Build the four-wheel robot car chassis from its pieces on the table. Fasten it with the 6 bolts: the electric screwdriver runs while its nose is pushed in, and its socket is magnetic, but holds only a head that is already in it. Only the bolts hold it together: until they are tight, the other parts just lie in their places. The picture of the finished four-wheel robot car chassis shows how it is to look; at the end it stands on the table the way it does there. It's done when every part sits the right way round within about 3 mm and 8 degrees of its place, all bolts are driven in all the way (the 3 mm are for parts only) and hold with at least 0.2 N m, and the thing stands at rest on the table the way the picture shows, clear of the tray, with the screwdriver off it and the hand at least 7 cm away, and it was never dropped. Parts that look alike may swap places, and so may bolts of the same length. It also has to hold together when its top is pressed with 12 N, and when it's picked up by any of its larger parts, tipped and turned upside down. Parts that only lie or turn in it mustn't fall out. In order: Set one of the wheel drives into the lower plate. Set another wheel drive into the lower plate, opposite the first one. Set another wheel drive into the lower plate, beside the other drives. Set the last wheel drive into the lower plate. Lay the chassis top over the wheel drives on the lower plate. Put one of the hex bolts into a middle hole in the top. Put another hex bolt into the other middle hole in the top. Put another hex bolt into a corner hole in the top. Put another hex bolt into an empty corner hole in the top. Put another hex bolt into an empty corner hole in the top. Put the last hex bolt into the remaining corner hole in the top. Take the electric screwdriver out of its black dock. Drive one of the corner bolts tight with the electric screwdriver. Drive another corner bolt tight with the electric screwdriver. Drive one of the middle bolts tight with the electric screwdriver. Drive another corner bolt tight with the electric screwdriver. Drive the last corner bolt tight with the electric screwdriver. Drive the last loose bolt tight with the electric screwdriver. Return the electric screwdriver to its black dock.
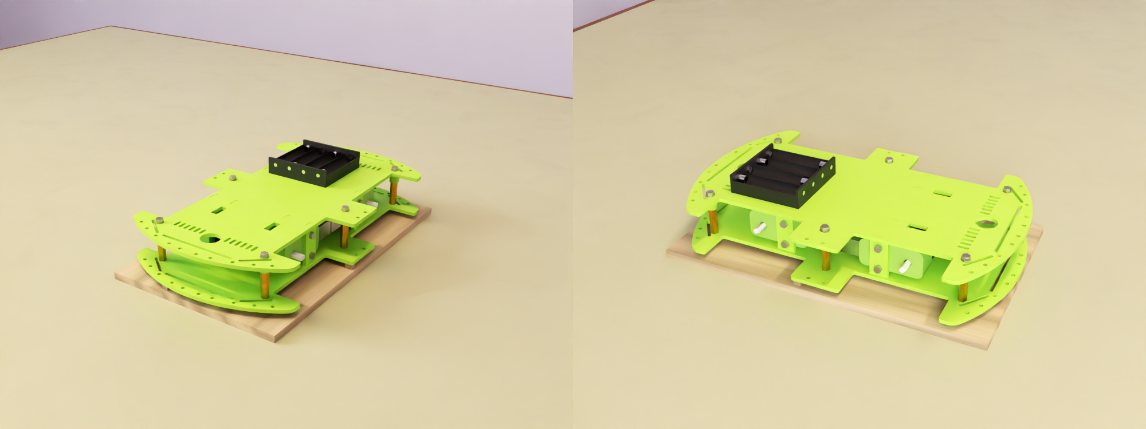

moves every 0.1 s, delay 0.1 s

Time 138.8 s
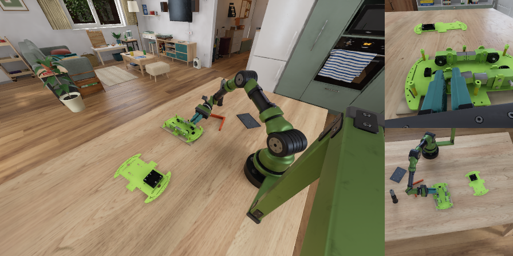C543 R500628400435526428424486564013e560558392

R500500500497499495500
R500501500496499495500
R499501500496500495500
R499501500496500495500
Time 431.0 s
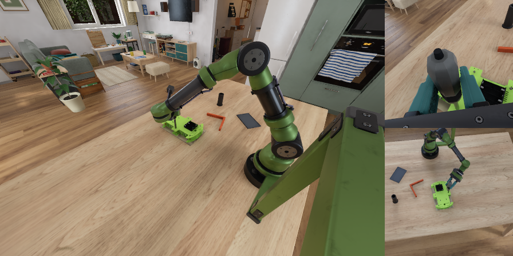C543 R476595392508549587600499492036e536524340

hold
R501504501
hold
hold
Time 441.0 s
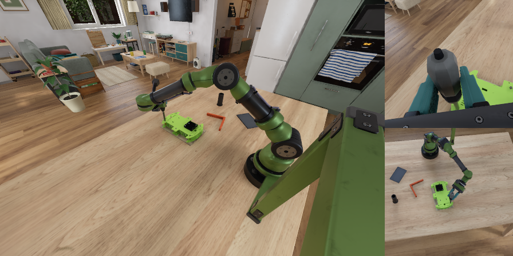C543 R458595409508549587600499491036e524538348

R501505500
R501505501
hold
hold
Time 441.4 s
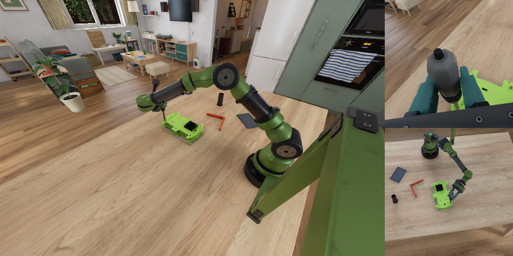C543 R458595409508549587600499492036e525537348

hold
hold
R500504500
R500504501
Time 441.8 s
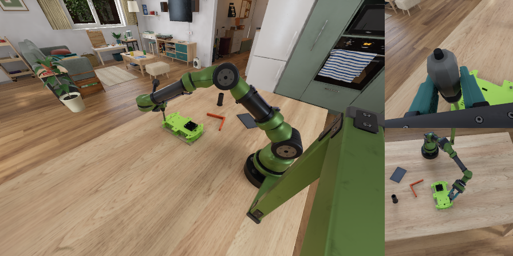C543 R458596409508549587600499492036e525537348

hold
hold
hold
hold
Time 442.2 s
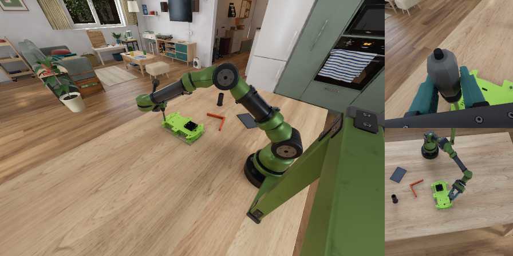C543 R458596409508549587600499492036e524538348

R500504500
hold
hold
hold
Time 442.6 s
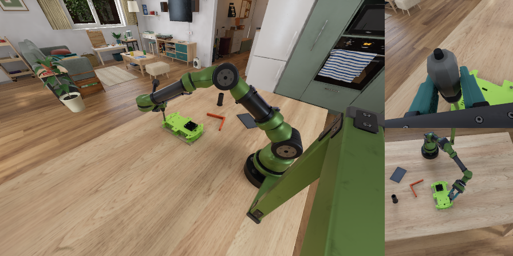C543 R458596409508549587600499492036e524538348

hold
hold
hold
R500504501
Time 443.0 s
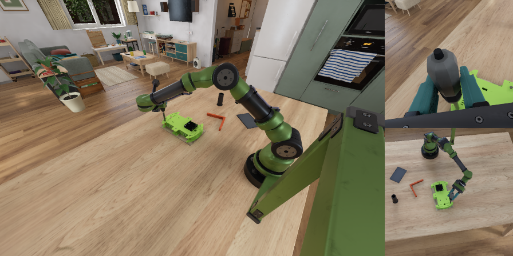C543 R458596409508549587600499491036e524538348

hold
R501505500
hold
hold
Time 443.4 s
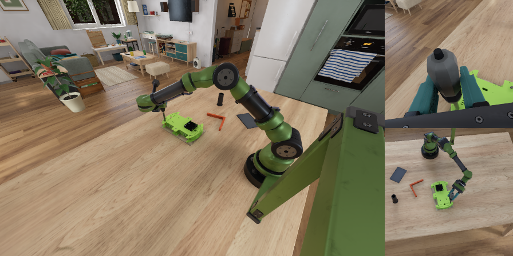C543 R458596409507549587600499492036e525537348

R500504500
hold
hold
hold
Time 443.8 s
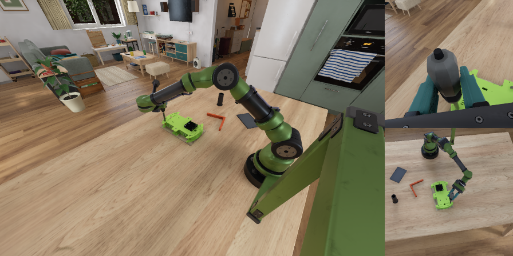C543 R458596409508549587600499491036e524538348

hold
hold
hold
hold
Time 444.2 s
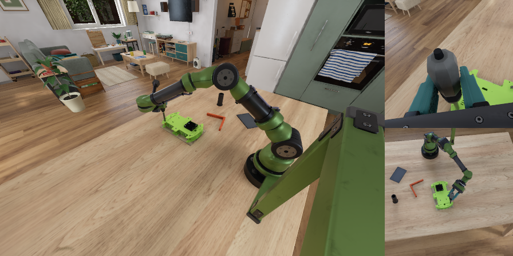C543 R458596409508549587600499491036e524538348

hold
R500503500
R500501500
R500500500500499500500
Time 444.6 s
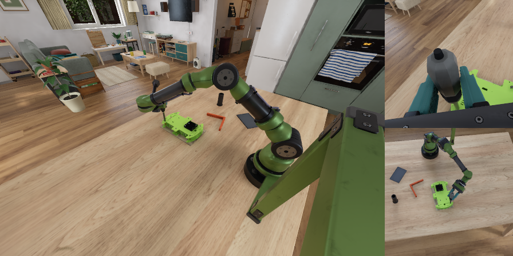C543 R458596409508549587600499491036e524538348

R500499500500497500500
R499499501500495500500
R499499501499495500500
R499497501
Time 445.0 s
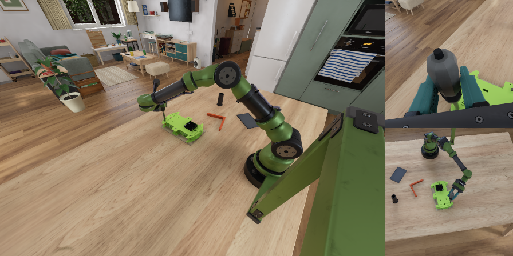C543 R458595409504549587600499497036e527535348

R500495500
R500492501
R500488502
R501491502
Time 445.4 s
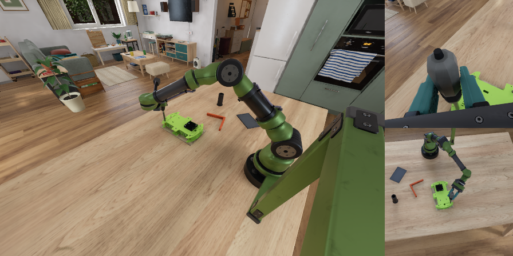C543 R458593410502549587600499498036e527534348

hold
R500499501
hold
hold
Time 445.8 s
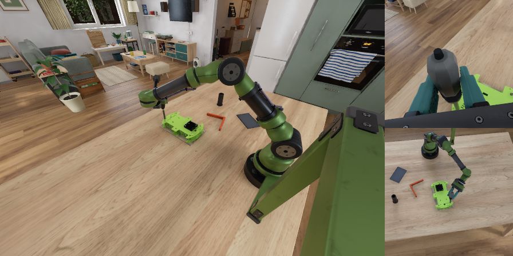C543 R458592410502549587600499498036e528534348

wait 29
R500499500
R502495502
R505492506
R511493514500501500500
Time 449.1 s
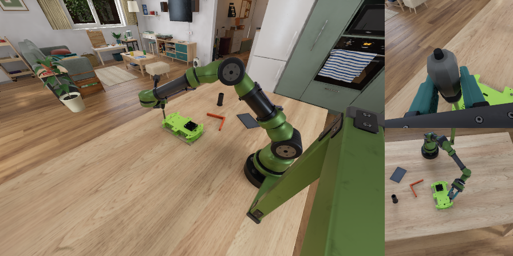C543 R459590411502549587600499498036e529533349

R517496522500502500500
R521498528501503500500
R522499530501503500500
R521500528500503500500
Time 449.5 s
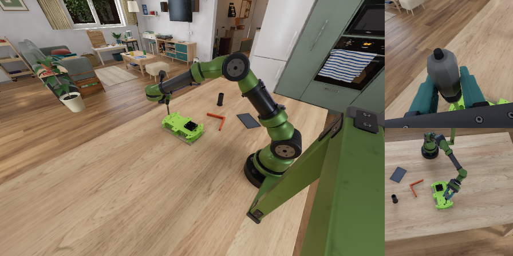C543 R466589421505549587600499495036e533531352

R519500524500503500500
R514503517e507500510
R509505511
R504504505
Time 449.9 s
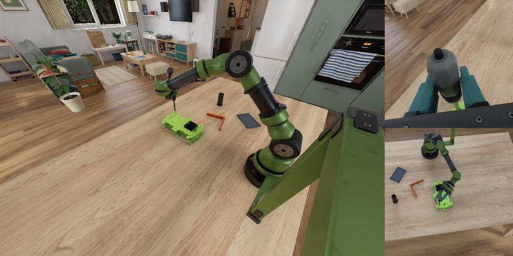C543 R474590430508549587600499492036e536531356

R501501501
hold
hold
R500499500
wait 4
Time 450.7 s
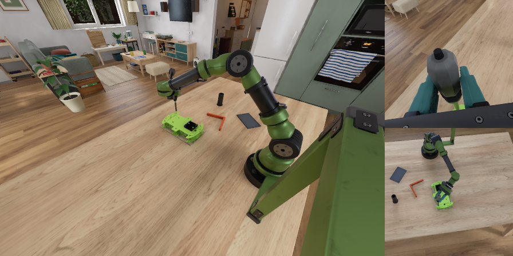C543 R474591431508549587600499492036e536531356

R500500499
R500501497
R499502495
R499503495
R500503496
R501502498
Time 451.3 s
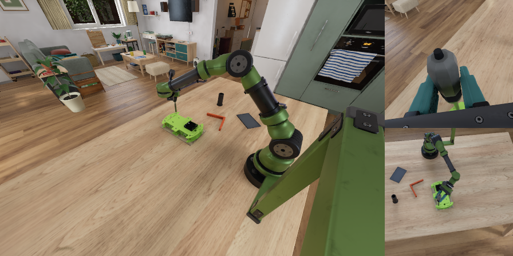C543 R474592429508549587600499492036e536531356

R500501500
R500501501
R500501501
R500501501
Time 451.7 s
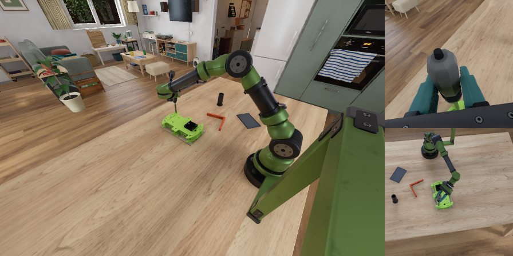C543 R474593429508549587600499492036e536531356

R500502500
hold
R500502499
R500502499
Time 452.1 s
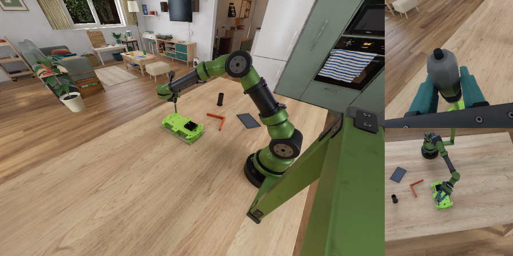C543 R474593429508548587600499492036e535531356

R501503498
R501503497
hold
R500502498
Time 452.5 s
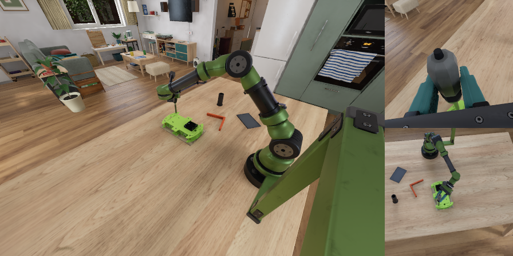C543 R474594428508548587600499492036e535531355

hold
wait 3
R500501500
R500501501
R500502501
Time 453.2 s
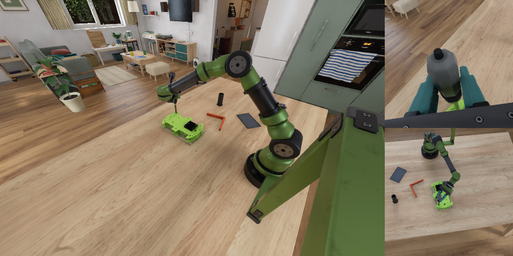C543 R474594428508548587600499492036e535531355

R500503501
R500504502
R500504501
R500504501
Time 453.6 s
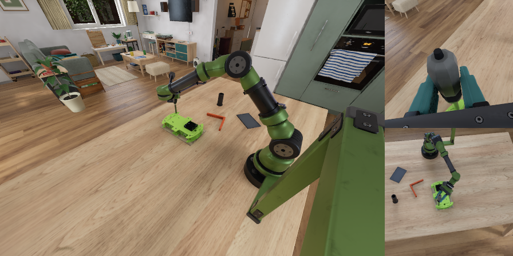C543 R474595429508549587600499492036e535532356

R500505501
hold
hold
R500504500
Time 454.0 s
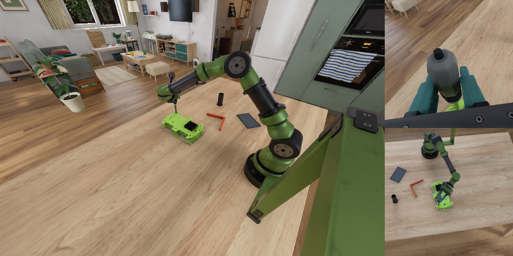C543 R474595429508549587600499492036e535532356

hold
R501504501
hold
hold
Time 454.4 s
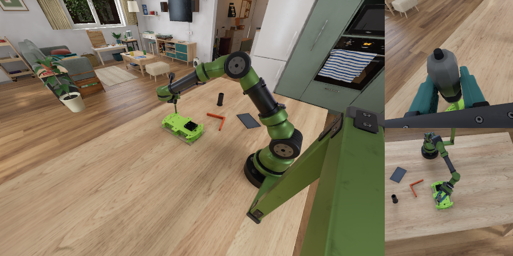C543 R474595429508549587600499492036e535532356

hold
R500504501
hold
R500504500
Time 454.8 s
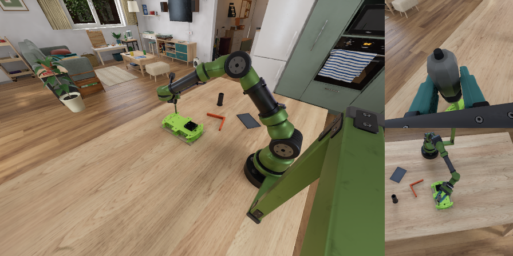C543 R474595429508549587600499492036e535532356

hold
hold
R500504501
hold
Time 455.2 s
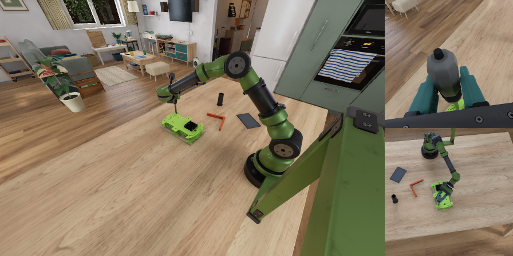C543 R474595428508548587600499492036e535532356

hold
hold
R500504501
hold
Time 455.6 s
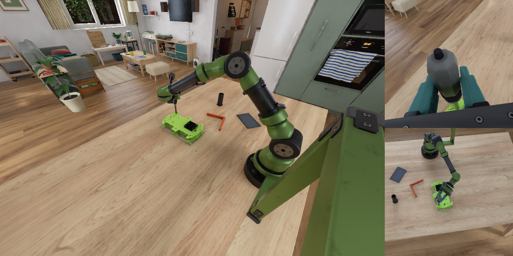C543 R474596428508549587600499492036e535532356

hold
R501504501
hold
hold
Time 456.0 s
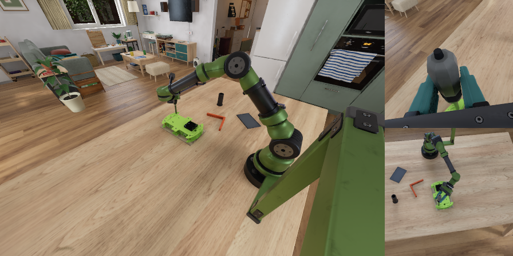C543 R474596428508549587600499492036e535532356

hold
R501504501
hold
R501504501
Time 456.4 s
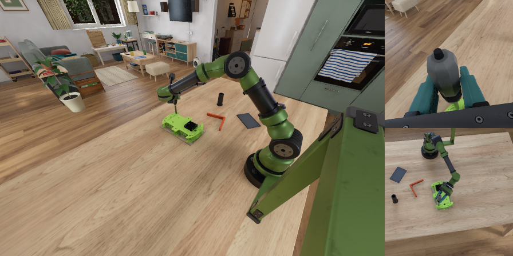C543 R474596429508549587600499492036e535532356

hold
R501504501500502500500
hold
hold
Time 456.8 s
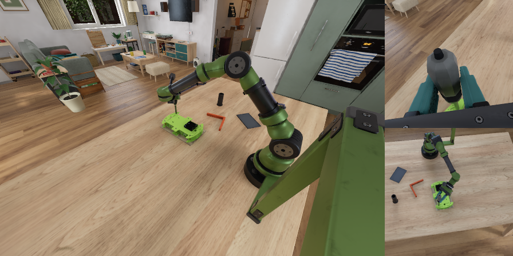C543 R474596429508549587600499491036e535532356

hold
hold
hold
hold
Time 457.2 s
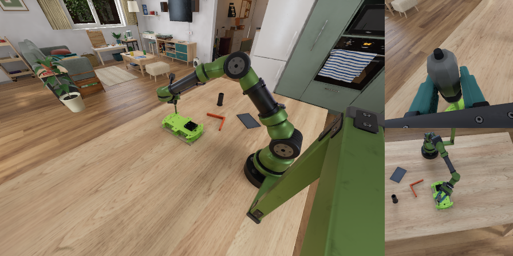C543 R474596429508549587600499491036e535532356

hold
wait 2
R501501500
R501499500500499500500
R500499501500497500500
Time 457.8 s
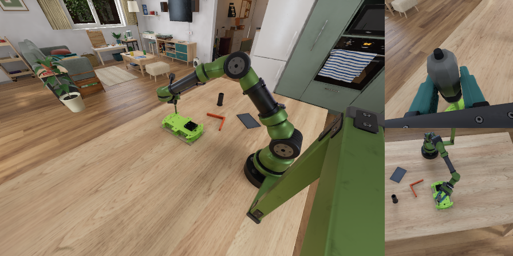C543 R474595428508549587600499491036e535532356

R500499501500495500500
R500498501500495500500
R499497501
R499495500500499499500
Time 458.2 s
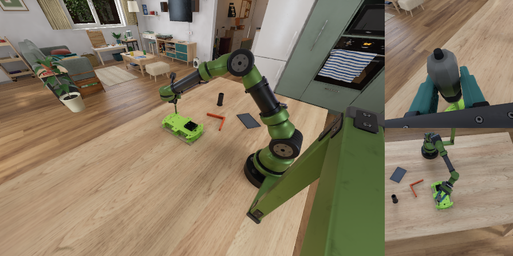C543 R474595429502549587600500498036e537530356

R500492501
R500489502
R500491503
hold
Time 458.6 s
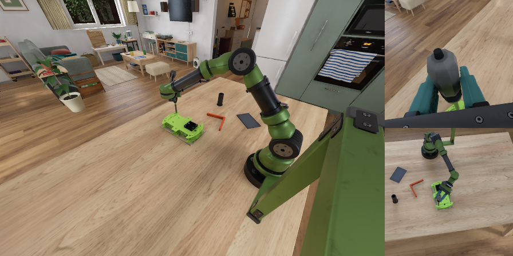C543 R474593429502549587600499498036e538529355

hold
hold
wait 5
R502498499
R506493496
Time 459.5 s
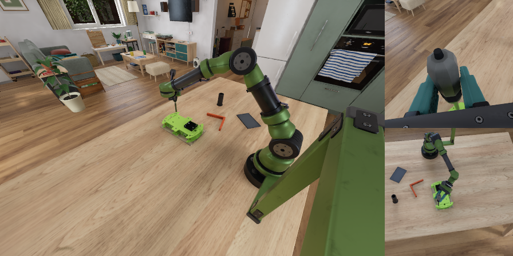C543 R474592429502549587600499498036e538529355

R513490491500501500500
R525493484500503500500
R534497480500504500500
R536498479500504500500
